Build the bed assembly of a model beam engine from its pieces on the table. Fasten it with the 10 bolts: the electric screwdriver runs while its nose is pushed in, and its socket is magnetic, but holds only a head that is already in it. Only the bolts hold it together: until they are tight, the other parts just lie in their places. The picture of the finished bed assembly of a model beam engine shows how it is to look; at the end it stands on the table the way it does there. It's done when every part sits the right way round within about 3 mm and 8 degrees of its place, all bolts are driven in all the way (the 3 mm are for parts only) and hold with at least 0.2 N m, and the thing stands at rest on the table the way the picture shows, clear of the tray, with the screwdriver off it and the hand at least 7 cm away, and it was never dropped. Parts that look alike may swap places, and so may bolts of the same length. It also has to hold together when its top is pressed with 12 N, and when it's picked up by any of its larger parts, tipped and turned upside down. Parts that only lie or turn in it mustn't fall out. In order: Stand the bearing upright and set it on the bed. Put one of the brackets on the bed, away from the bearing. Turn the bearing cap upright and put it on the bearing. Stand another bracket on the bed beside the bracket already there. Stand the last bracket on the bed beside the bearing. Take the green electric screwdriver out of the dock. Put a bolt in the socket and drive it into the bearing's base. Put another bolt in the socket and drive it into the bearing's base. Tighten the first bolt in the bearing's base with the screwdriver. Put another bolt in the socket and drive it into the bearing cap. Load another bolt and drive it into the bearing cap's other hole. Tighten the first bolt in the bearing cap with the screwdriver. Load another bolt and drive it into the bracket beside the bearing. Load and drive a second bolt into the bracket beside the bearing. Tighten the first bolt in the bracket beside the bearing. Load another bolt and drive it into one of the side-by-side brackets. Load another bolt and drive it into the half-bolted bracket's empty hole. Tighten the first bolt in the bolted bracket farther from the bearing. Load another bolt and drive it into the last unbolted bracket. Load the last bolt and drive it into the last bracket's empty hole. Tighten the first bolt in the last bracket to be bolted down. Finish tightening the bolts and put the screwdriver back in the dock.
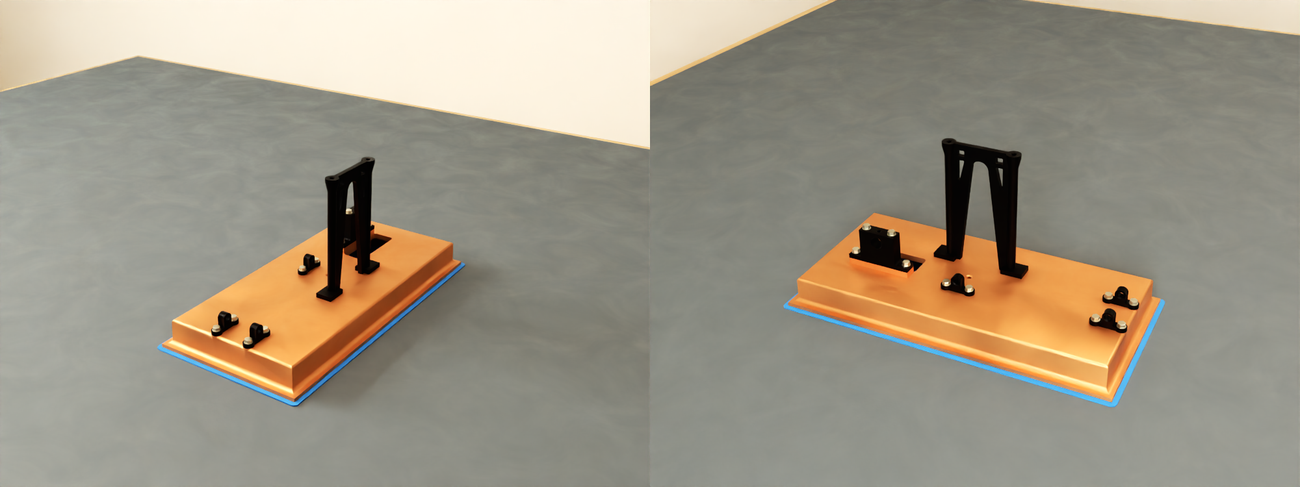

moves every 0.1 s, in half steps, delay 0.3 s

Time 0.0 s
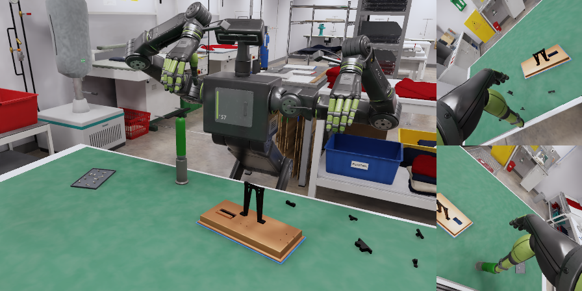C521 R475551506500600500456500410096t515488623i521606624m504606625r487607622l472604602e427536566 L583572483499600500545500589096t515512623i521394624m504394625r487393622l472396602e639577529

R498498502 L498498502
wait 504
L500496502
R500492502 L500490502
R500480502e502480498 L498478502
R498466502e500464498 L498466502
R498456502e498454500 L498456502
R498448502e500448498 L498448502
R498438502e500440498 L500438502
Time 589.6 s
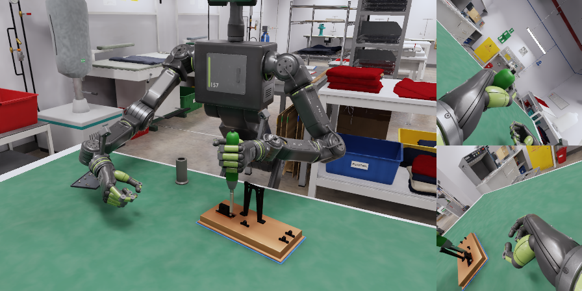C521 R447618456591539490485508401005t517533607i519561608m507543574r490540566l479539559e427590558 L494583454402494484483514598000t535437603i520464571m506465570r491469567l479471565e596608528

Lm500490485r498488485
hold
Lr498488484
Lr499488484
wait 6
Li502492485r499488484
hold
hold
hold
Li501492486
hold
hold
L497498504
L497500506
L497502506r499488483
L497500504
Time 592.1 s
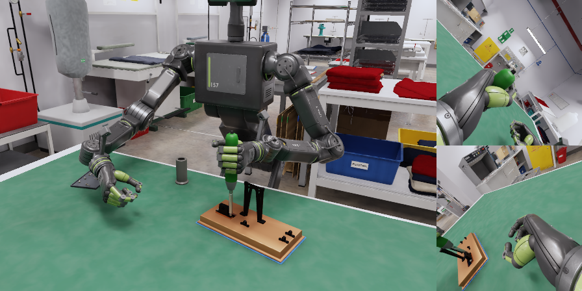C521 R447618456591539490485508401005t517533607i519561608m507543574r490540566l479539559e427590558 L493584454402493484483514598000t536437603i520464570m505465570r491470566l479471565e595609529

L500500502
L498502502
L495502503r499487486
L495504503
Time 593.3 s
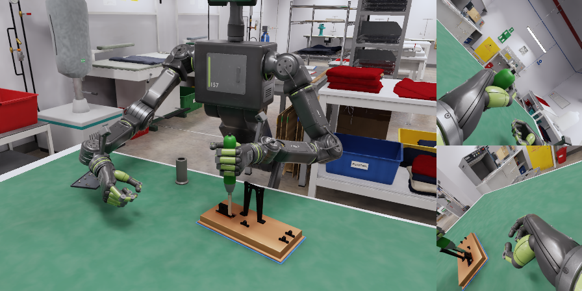C521 R447618457591539490485508401005t517533607i519561608m507543574r490540566l479539559e427590558 L492586454401495484483514598000t536437603i520464570m505465570r491470566l479471565e594610529

Lr499487487
hold
hold
hold
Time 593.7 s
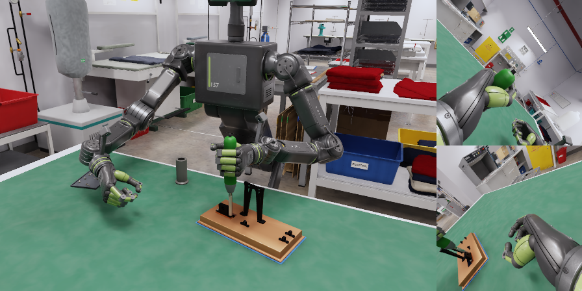C521 R447618456591539490485508401005t517533607i519561608m507543574r490540566l479539559e427590558 L492586454401495484483514598000t536437603i520464570m505465570r491470566l479471565e594610529

Lm500490486
L500502502
hold
hold
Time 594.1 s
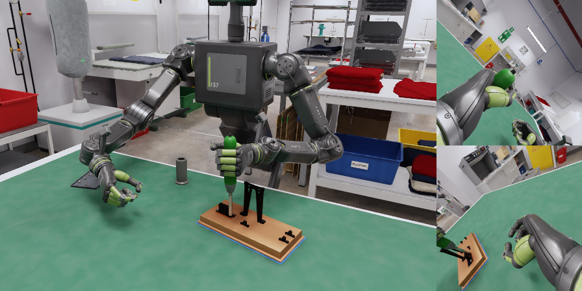C521 R447618456591539490485508401005t517533607i519561608m507543574r490540566l479539559e427590558 L492586454401495484483514598000t536437603i520464570m505465570r491470566l479471565e594610529

L500502500m500490485
Lr498487487
hold
hold
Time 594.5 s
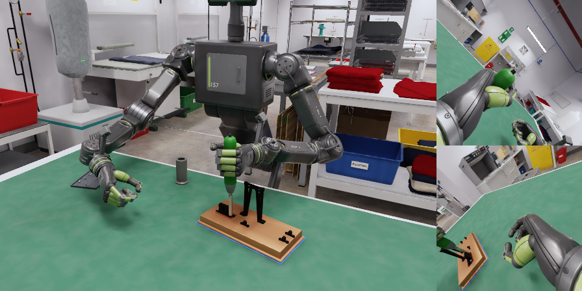C521 R447618457591539490485508401005t517533607i519561608m507543574r490540566l479539559e427590558 L492586454401495484483514598000t536437603i520464571m506465570r491470566l479471565e594610529

hold
hold
hold
L500502502
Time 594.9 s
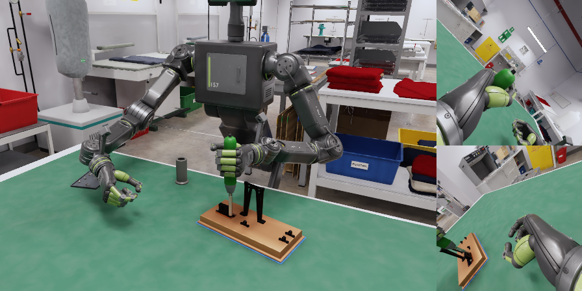C521 R447618457591539490485508401005t517533607i519561608m507543574r490540566l479539559e427590558 L492586454401495484483514598000t536437603i520464571m506465570r491470566l479471565e594610529

hold
hold
L500502502
hold
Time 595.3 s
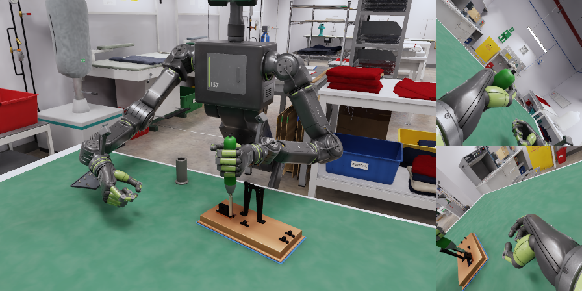C521 R447618457591539490485508401005t517533607i519561608m507543574r490540566l479539559e427590558 L492586454401495484483514598000t536437603i520464571m506465570r491470566l479471565e594610529

L500504502
Lr499487487
hold
Li501492486
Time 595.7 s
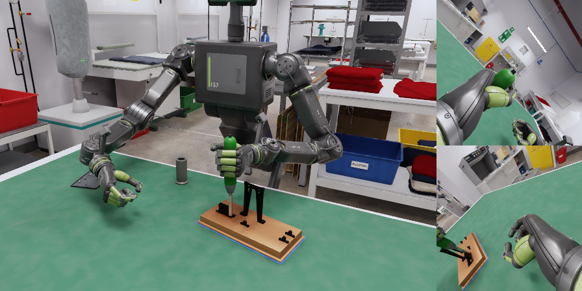C521 R447618457591539490485508401005t517533607i519561608m507543574r490540566l479539559e427590558 L492586454401495484483514598000t536437603i520464571m506465570r491470566l479471565e594610530

hold
hold
hold
hold
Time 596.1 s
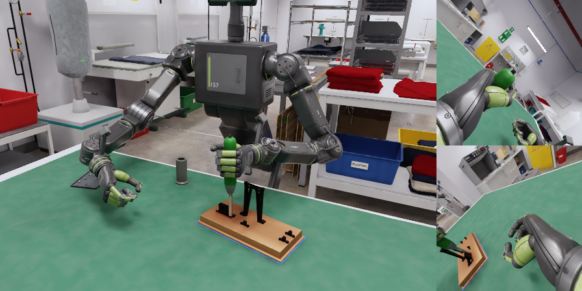C521 R447618457591539490485508401005t517533607i519561608m507543574r490540566l479539559e427590558 L492587454401495483483514598000t536437603i520464571m506465570r491470566l479471565e594610530

hold
hold
L500504502
Lr498487487
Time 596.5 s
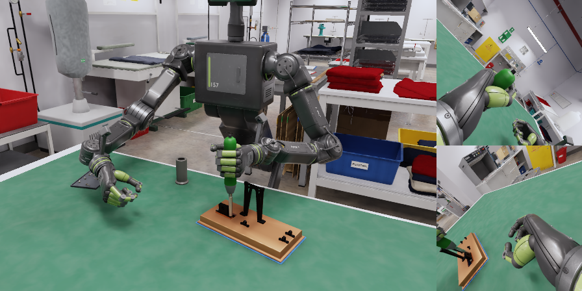C521 R447618457591539490485508401005t517533607i519561608m507543574r490540566l479539559e427590558 L492587454401495483483514598000t535437603i520464571m506465570r491470566l479471565e594610530

hold
hold
Li502492486
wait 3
Li501492486r499488485
Lm499491484
hold
hold
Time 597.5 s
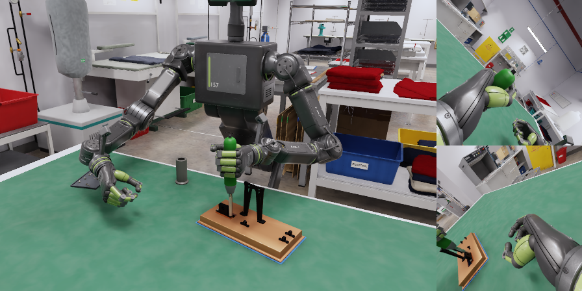C521 R447618457591539490485508401005t517533607i519561608m507543574r490540566l479539559e427590558 L492587454401495483483514598000t536437603i520464571m505465570r491469567l479471565e594610530

hold
L500502500
L500500502
L500498502m500490485
L500498502r499488485
hold
Lr498488484
hold
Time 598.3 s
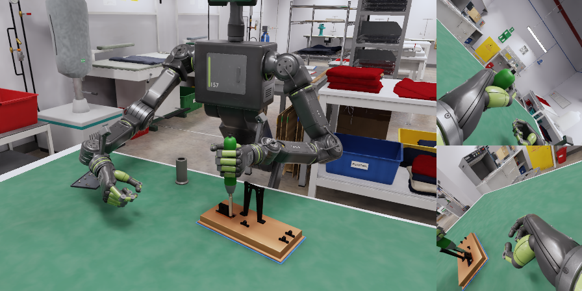C521 R447618456591539490485508401005t517533607i519561608m507543574r490540566l479539559e427590558 L492586454401495483483514598000t536437603i520464571m505465570r491469567l479471565e594610529

L500504502
L500506502r499488484
L500506502
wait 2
Lr498487486
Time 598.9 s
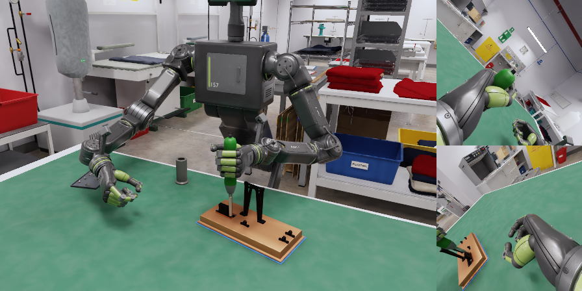C521 R447618457591539490485508401005t517533607i519561608m507543574r490540566l479539559e427590558 L492587454402495483482514597000t535437603i520464571m505465570r491470566l479471565e594610530

hold
hold
Lr499487486
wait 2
Lr498487487
L502500502
L502494500
L504492501
L504492503r499487487
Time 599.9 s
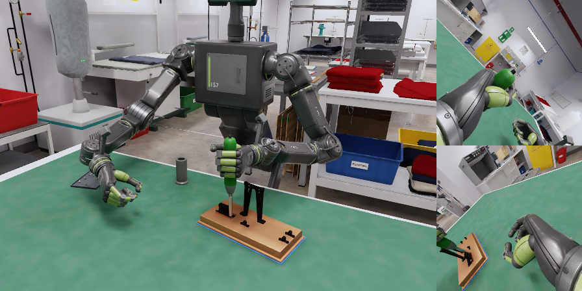C521 R447618457591539490485508401005t517533607i519561608m507543574r490540566l479539559e427590558 L492587454401495483483514598000t535437603i520464571m505465570r491470566l479471565e594610530

L504490503i501492485
L502488502
L501484504
L499480504m500491484
